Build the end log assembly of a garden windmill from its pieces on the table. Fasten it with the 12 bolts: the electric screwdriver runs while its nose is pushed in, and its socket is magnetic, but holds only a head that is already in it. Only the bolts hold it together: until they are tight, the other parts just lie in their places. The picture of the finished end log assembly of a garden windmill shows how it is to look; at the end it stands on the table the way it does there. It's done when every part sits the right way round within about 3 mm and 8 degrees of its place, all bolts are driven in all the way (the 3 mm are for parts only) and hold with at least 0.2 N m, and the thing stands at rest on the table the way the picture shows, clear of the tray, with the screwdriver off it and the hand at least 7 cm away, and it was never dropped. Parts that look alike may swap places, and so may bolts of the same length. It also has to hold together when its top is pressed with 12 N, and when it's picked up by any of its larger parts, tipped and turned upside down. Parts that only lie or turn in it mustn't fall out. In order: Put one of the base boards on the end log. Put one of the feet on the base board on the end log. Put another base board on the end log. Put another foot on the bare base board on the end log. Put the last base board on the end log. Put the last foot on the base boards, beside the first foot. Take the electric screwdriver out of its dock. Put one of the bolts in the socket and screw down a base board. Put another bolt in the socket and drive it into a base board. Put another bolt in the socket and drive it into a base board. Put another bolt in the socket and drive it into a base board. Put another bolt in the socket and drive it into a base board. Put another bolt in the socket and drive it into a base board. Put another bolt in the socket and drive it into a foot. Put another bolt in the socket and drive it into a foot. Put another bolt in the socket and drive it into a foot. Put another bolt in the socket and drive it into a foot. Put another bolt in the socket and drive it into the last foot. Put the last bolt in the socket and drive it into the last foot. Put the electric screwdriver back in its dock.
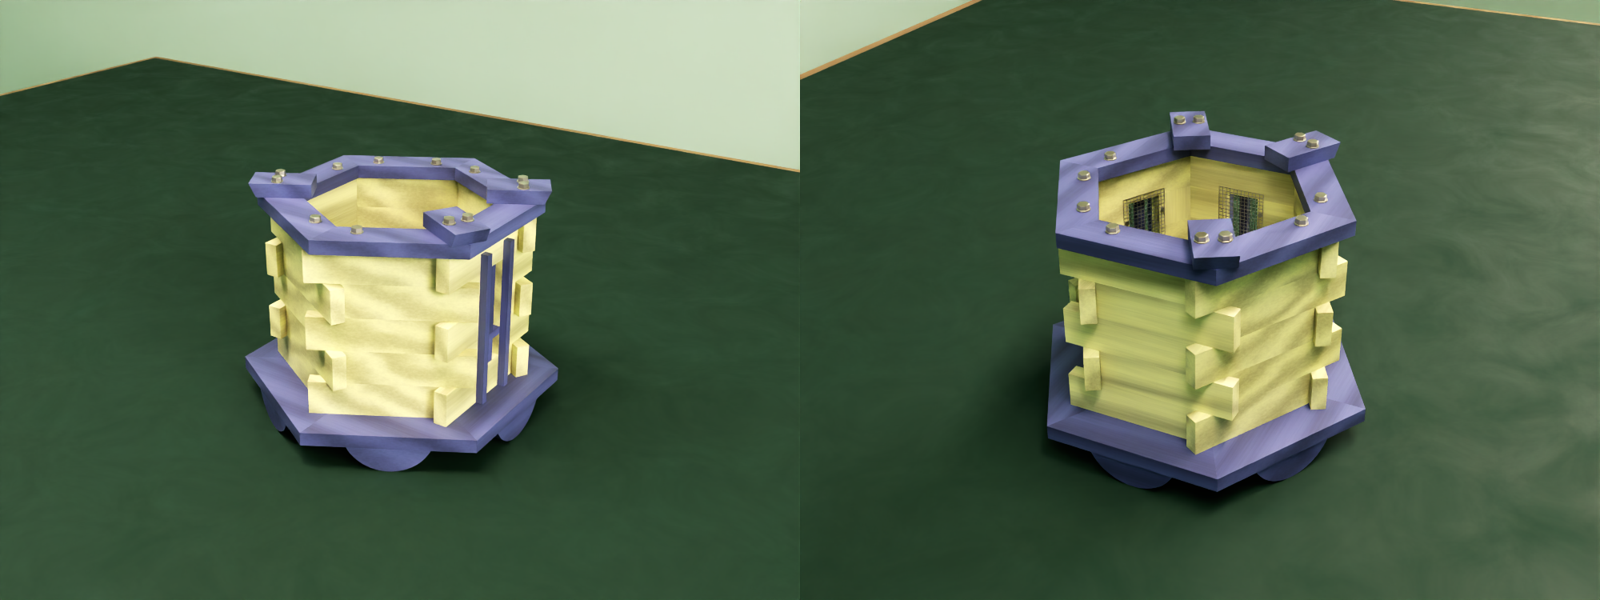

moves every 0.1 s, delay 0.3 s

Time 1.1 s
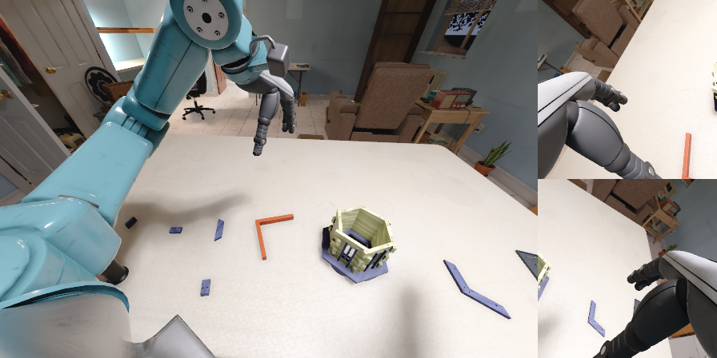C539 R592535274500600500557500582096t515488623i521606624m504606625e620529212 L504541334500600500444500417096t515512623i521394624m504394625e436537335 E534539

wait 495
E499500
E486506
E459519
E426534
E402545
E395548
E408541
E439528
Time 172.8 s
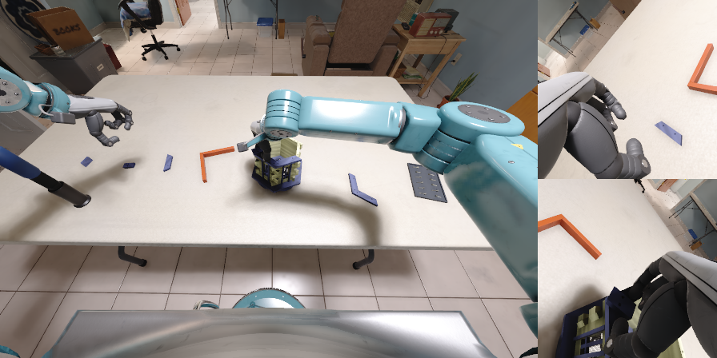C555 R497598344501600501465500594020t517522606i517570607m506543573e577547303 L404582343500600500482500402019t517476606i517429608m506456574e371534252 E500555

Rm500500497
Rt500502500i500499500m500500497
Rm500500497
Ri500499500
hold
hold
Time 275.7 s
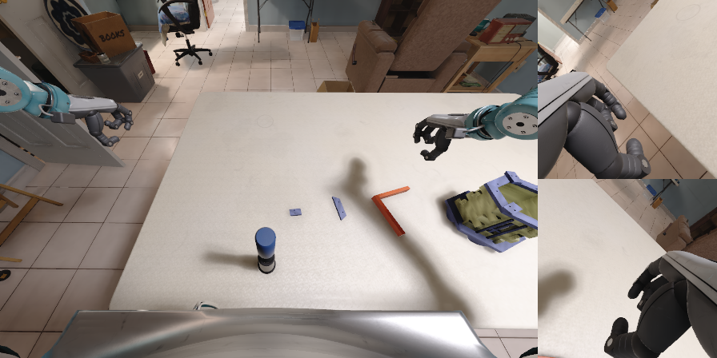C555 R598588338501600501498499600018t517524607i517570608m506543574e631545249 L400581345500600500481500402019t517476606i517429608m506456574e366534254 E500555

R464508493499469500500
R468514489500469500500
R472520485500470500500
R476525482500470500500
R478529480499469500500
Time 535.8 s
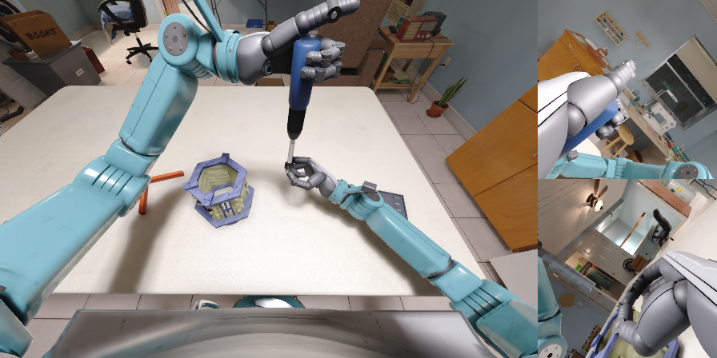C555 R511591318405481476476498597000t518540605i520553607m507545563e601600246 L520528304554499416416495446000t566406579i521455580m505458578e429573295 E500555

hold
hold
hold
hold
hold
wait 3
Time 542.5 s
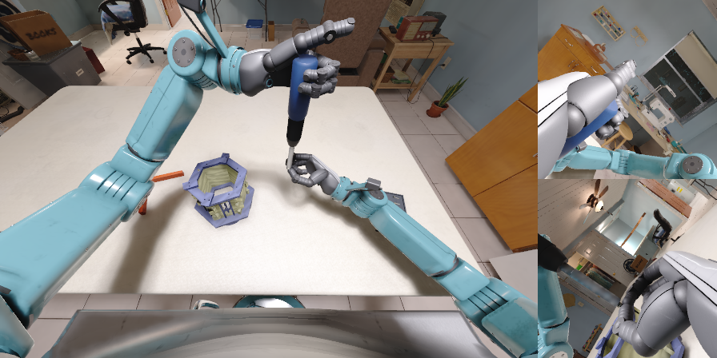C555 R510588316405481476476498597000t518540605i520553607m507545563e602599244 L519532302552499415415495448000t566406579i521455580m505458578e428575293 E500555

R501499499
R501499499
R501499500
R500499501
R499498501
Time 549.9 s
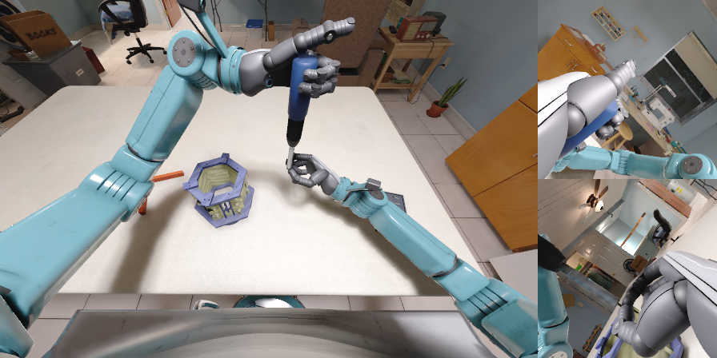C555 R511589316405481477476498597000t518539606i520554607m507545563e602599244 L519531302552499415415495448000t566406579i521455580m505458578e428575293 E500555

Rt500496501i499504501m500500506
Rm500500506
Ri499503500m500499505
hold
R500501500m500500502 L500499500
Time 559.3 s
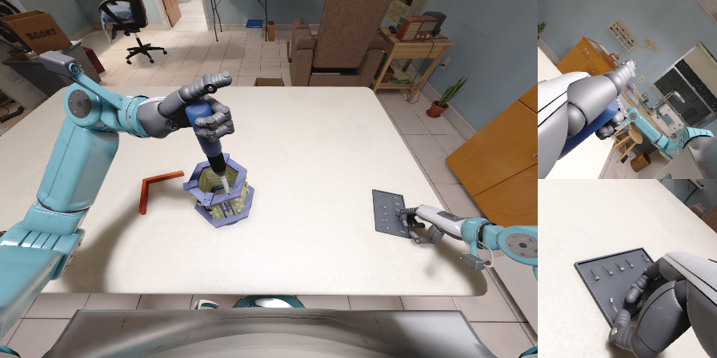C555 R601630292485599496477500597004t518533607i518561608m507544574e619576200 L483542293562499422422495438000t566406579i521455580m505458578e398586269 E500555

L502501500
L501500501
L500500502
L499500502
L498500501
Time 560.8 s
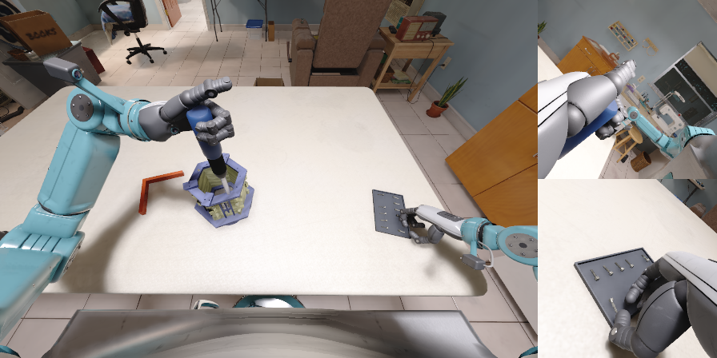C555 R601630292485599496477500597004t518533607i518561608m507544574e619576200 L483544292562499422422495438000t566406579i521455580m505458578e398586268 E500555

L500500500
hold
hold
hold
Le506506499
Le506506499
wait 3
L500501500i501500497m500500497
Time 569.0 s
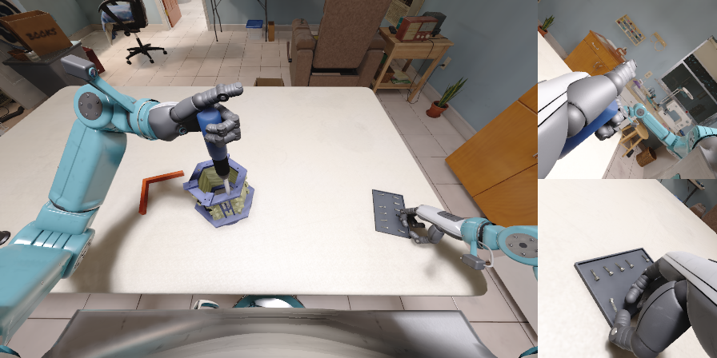C555 R601630292485599496477500597004t518533607i518561608m507544574e619576200 L488546295563502422423484438000t566406579i521455580m505459577e402585274 E500555

L517507509494500510500
L507503504
L501496501
L499490499501499498500
L495485497504499493500
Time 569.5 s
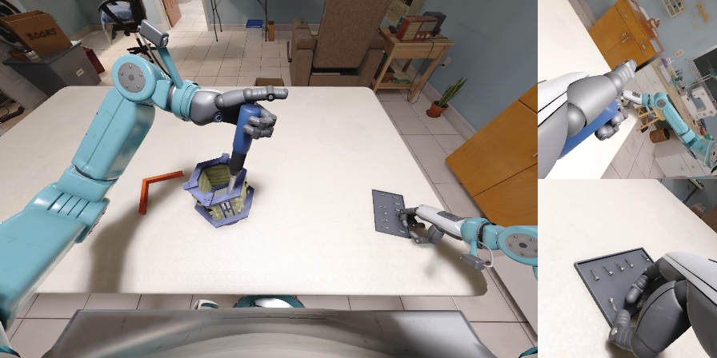C555 R601630292485599496477500597004t518533607i518561608m507544574e619576200 L500549302561506421430459442000t566406579i521455580m505459577e408578284 E500555

L491484494507500488500
L488483494509500485500
L488483494509500484500
L488485493508500485500
L490487494507500488500
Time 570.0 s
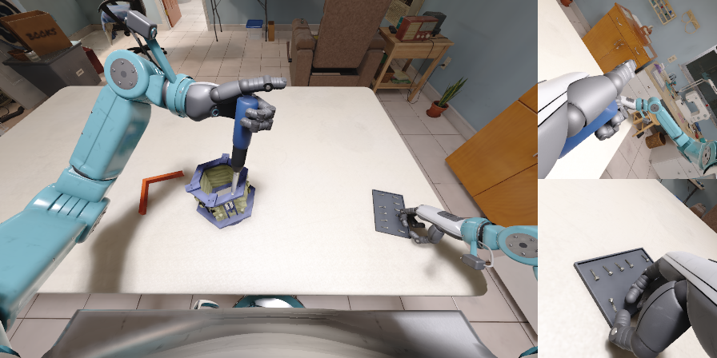C555 R601630292485599496477500597004t518533607i518561608m507544574e619576200 L498543300563503422426472439000t566406579i521455580m505459577e407580282 E500555

L494492497505500493500
L498497499
hold
hold
hold
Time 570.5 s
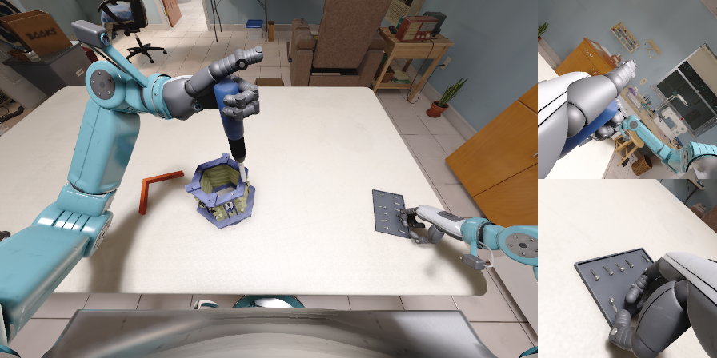C555 R601630292485599496477500597004t518533607i518561608m507544574e619576200 L493537298563499423423495437000t566406579i521455580m505459577e408585278 E500555

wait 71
R499500500500501500500
R498500500500503500500
R496500500500505500500
R496500500500506500500
R496500500500506500500
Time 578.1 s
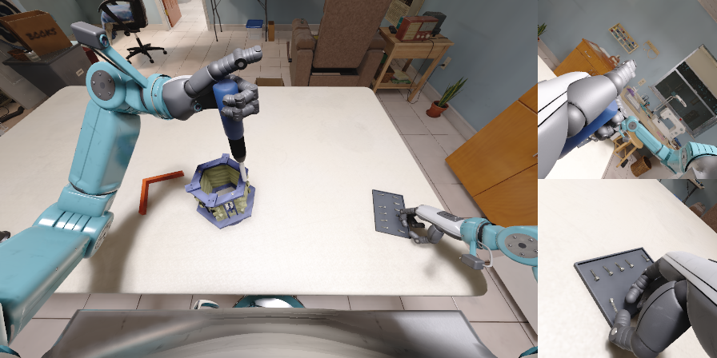C555 R601630292485599497479500598004t518533607i518561608m507544574e619576200 L493537298563499422422495437000t566406579i521455580m505459577e408585278 E500555

R496500500500506500500
R497500499500505500500
R499501499500503500500
R500502499
R500503500
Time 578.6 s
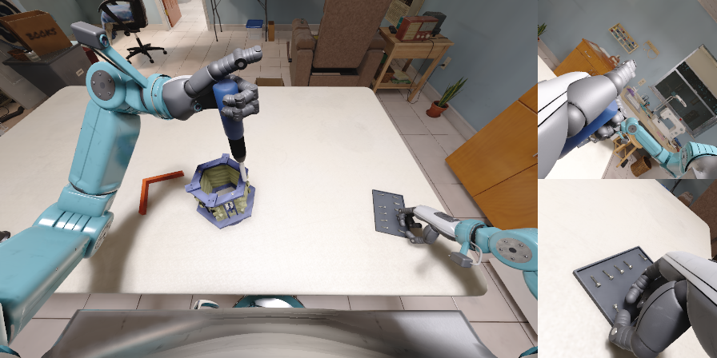C555 R599630292485599498490500599004t518533607i518561608m507544574e616579198 L493537298563499422422495437000t566406579i521455580m505459577e408585278 E500555

R500504500
R500504500
R500503500
hold
R500500500
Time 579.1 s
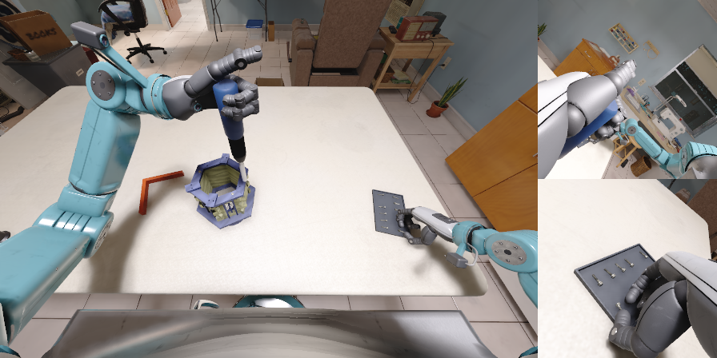C555 R599632292485599498491500600004t518533607i518561608m507544574e615580198 L493537298563499422422495437000t566406579i521455580m505459577e408585278 E500555

Rt499499500
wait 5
R500500499
hold
hold
R500501500
Rt501500501
R500501501
R500501503
R500501504
R500501504
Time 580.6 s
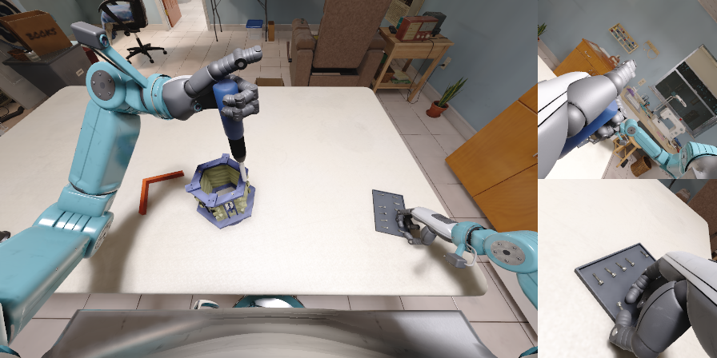C555 R599632292485599498491500600004t517533606i518561608m507544574e615580198 L493537298563499422422495437000t566406579i521455580m505459577e408585278 E500555

R500501503t500499500
R499500503
R499500503
R500501503
R500501502
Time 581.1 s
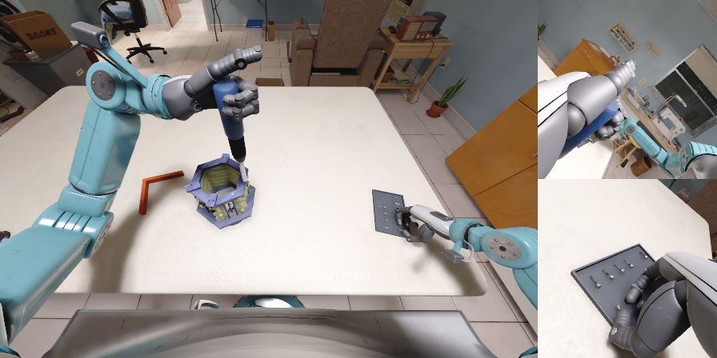C555 R599633294485599498491500600004t518533607i518561608m507544574e616580200 L493537298563499422422495437000t566406579i521455580m505459577e408585278 E500555

Rt500503500i500498500
Rt500502499i500498499
R500501500t500505498i501496498m500500497
Rt500505497i501495497
R500501500t500503499i500497499m500500497
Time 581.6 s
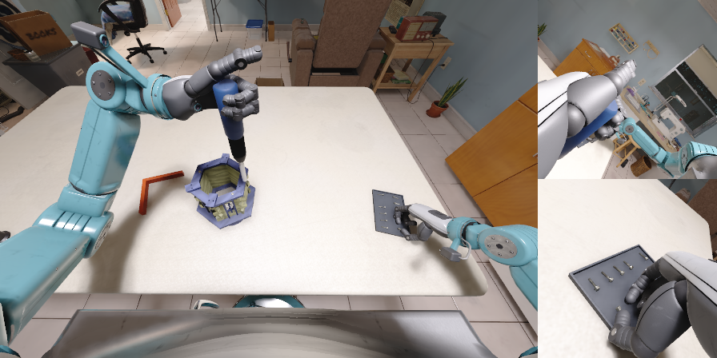C555 R598633295485599498491500600002t518534606i518559608m507544574e616581201 L493537298563499422422495437000t566406579i521455580m505459577e408585278 E500555

Rt500503499i500498499m500500497
Ri500498500m500500497
Rt500503499m500500497
Ri500498500m500500497
R500501500t500503500i500497500m500500497
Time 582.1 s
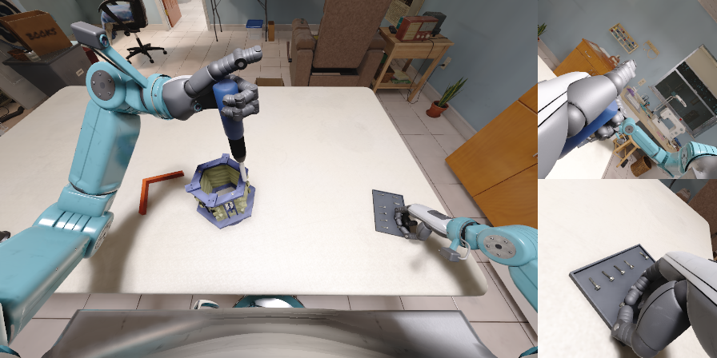C555 R598633295485599498491500600000t518539604i519555606m507544569e616581201 L493537298563499422422495437000t566406579i521455580m505459577e408585278 E500555

Rt500502500i500498500m500500497
R500502500t500501500m500500497
Rt500501500i500499500m500501498
R500501500t500500501m500501500
Ri500500501m500500503
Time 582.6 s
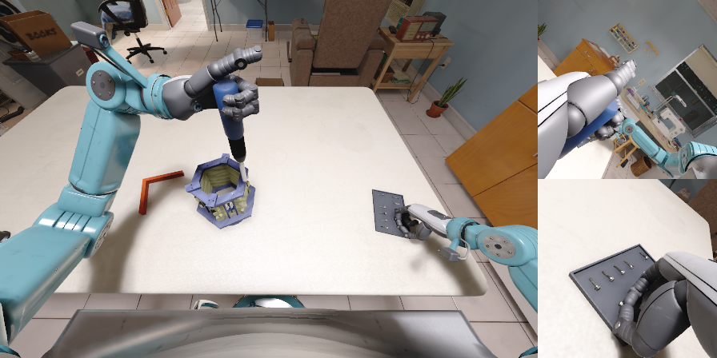C555 R598633295485599499491500600000t518540605i519554606m507544565e616581201 L493537298563499422422495437000t566406579i521455580m505459577e408585278 E500555

Rt500499501i500501501m500499504
Rm500499504
Rm500500504
hold
Rm500500503e506492500
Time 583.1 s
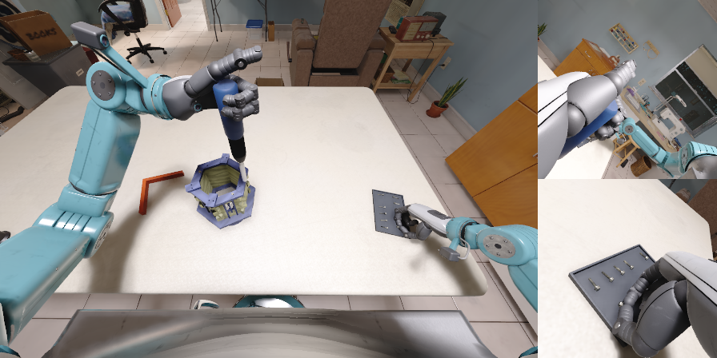C555 R598633295485599498491500600000t518539605i519554607m507543568e616581201 L493537298563499422422495437000t566406579i521455580m505459577e408585278 E500555

R500501499
Rt499499501i499502501
Rm499500501
hold
Rm500500501
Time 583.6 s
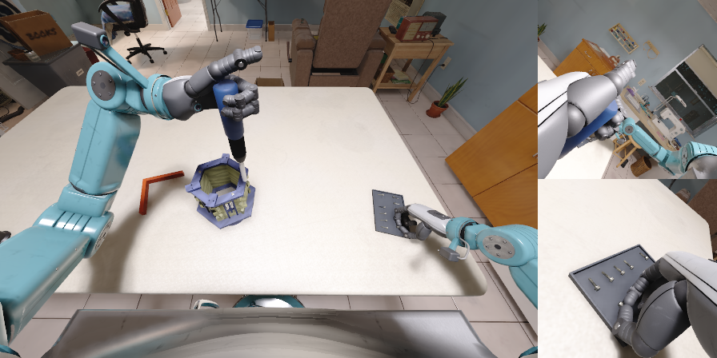C555 R598633295485599499491500600000t518539605i519554607m507543571e618579201 L493537298563499422422495437000t566406579i521455580m505459577e408585278 E500555

Rm500500501
Rt500501500i500498500
Rt501503499i501496499m500500497
hold
Ri500498499m500500497
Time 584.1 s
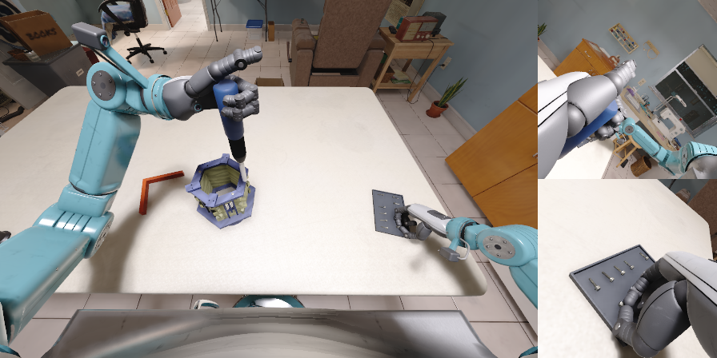C555 R598633295485599499491500600000t518539606i519555607m506543572e618579201 L493537298563499422422495437000t566406579i521455580m505459577e408585278 E500555

Rt500503499i500498499m500500497
Rm500500497
Rm500500497
Ri500497499m500500497
hold
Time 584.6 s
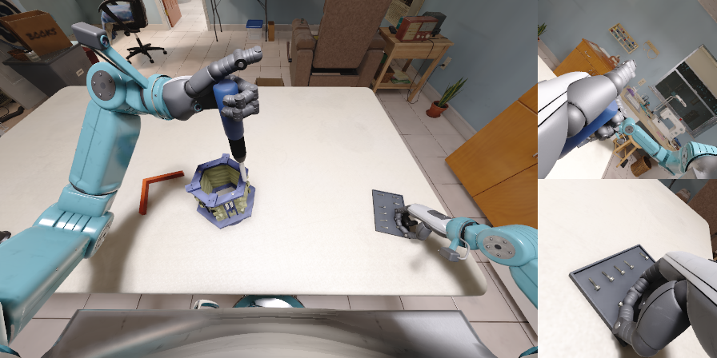C555 R598633295485599499491500600000t518540605i519553607m506543568e618579201 L493537298563499422422495437000t566406579i521455580m505459577e408585278 E500555

Rm500501498
Rm500501498
hold
Rm500501499
Rm500501499
hold
R500500500 L502498500
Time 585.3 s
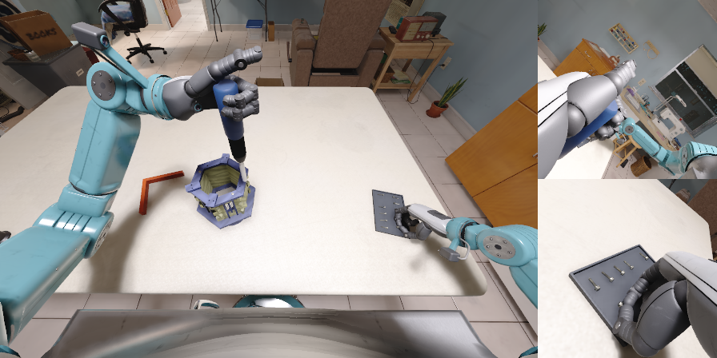C555 R598633295485599499491500600000t518540606i519553607m506545563e618579201 L493537298563499422422495437000t566406579i521455580m505459577e408585278 E500555

R500499500 L507494501
R500496500t500504499 L514489503
R500491500t500503499m500500501 L523483504
R497486501500500502500i501497498 L531477505
R491481503499500506500t501504498i501496497 L537472507501499501500
R484477505498500511500 L538471508
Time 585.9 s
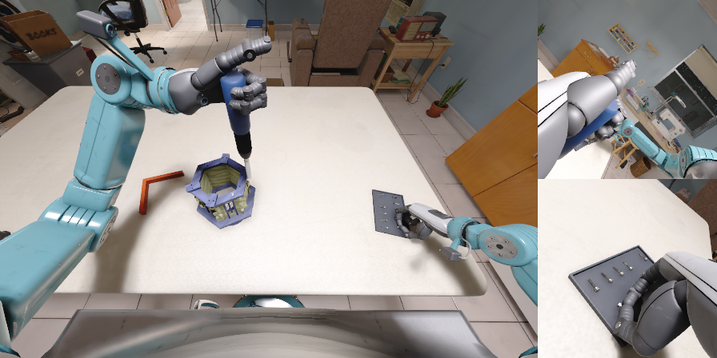C555 R598631295485599499491500600000t518541606i519553608m506545563e618578201 L499533299563499422422495437000t566406579i521455580m505459577e412583282 E500555

R476473507497499516500m500500499 L535472508
R470471508497498519500t500504498 L529477507
R467470509497498521500 L521483505
R465470510497498523500e506501519 L512490502
R463469511496498524500i501496498 L505495500
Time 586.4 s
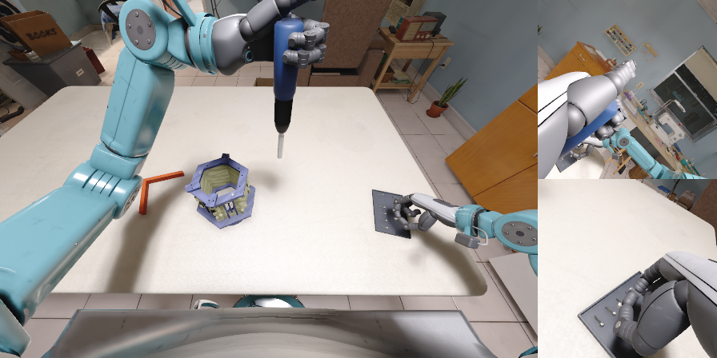C555 R587619298464593495489502599000t518541606i519553608m506545563e621577206 L517519303563500422422495437000t566406579i521455580m505459577e426571295 E500555

R463469511496498524500
R463470510497498523500
R462473509497498523500
R460477509496498524500
R457483510496499524500
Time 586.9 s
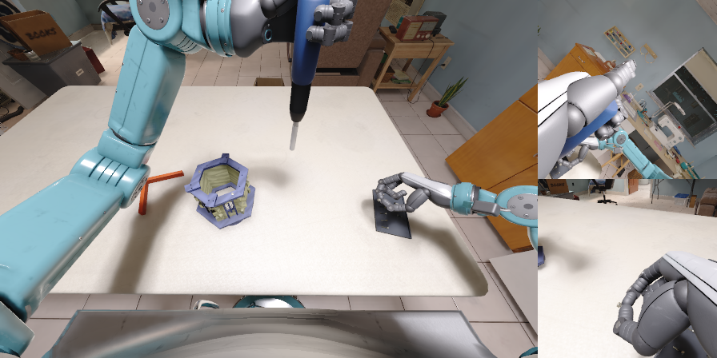C555 R568601305429570487484503599000t518541606i520553608m507545563e624578219 L521516305564499423423495436000t566406579i521455580m505459577e430568297 E500555

R455490511496499523500
R453496511497499523500
R452500511497498524500
R451503511497498523500
R451503511496499523500
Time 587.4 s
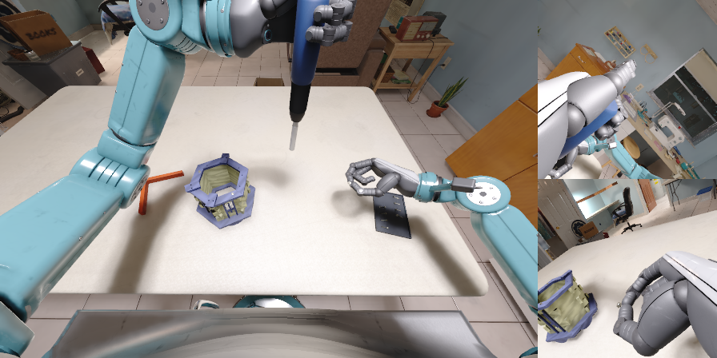C555 R543591311408533480480502598000t518541606i520553608m507545562e615591229 L521516305564499423423495436000t566406579i521455580m505459577e430568298 E500555

R453504510496499522500
R457504509497499519500
R465504507498499516500
R475503505498500511500
R485502503499500506500
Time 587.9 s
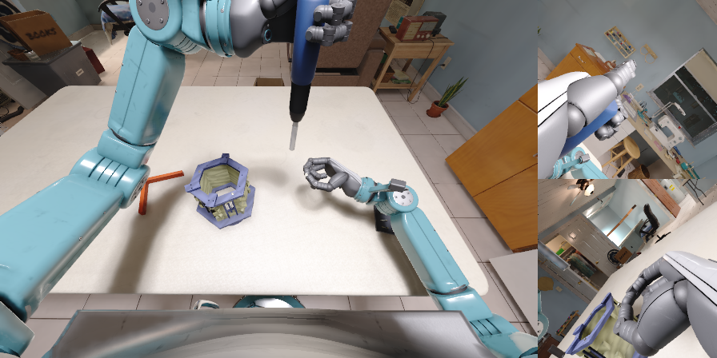C555 R520591315403495476476500597000t517541606i520553608m507545563e595605235 L521516305564499423423495436000t566406579i521455580m505459577e430568298 E500555

hold
Rt501503498
hold
R500500500
hold
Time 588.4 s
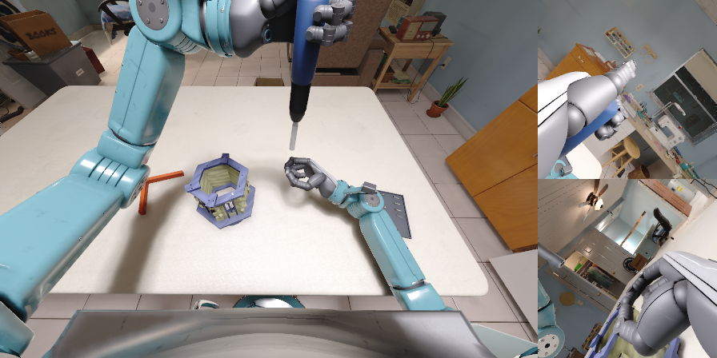C555 R511592317405481475475498597000t517541606i520553608m507545562e582610237 L521516305564499423423495436000t566406579i521455580m505459577e430568298 E500555

hold
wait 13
Ri500496497
hold
Rt501504499
hold
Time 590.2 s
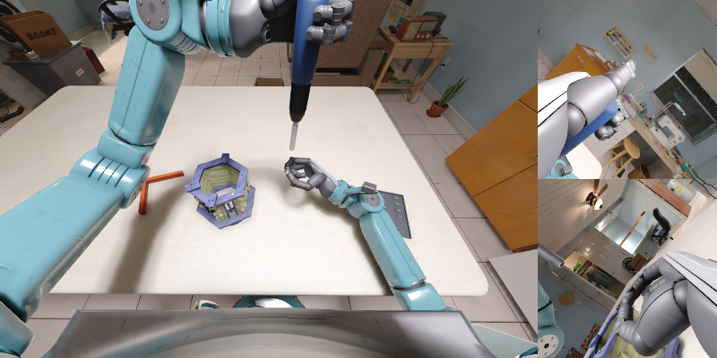C555 R511592317405481475475498597000t518541606i519553608m507545562e582610237 L521516305564499423423495436000t566406579i521455580m505459577e430568298 E500555

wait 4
L500500500
L501503500501499501500
L502507501501498501500
L502513500501496501500
L502518500500495501500
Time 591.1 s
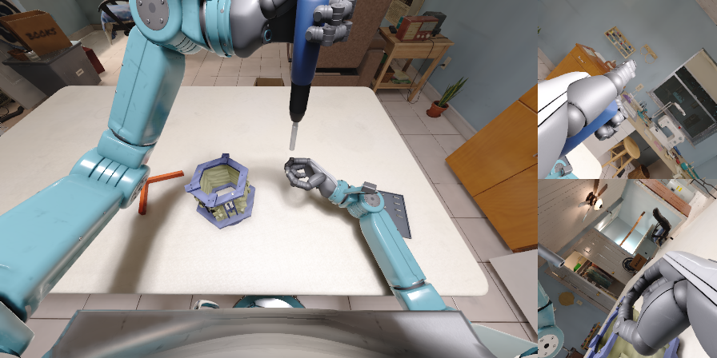C555 R511592317405481475475498597000t518541606i519553608m507545562e582610237 L521516305564499423423495436000t566406579i521455580m505459577e429569297 E500555

L501521500500495501500
L501522500501495501500
L501520500501496501500
L501516500501497500500
L501511500
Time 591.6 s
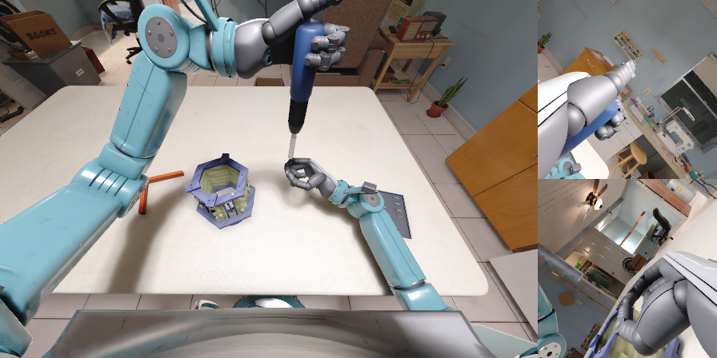C555 R511592317405481475475498597000t518541606i519553608m507545562e582610237 L522525306570500429429494430000t566406579i521455580m505459577e426575293 E500555

L500508500
hold
L500501500500500501500
hold
hold
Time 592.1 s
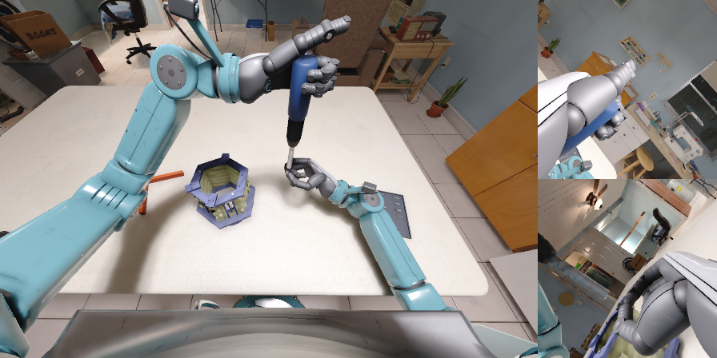C555 R511592317405481475475498597000t518541606i519553608m507545562e582610237 L523532306573500431431494427000t566406579i521455580m505459577e425579290 E500555

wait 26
R501498500
R501497500
R501497500
R500497499
hold
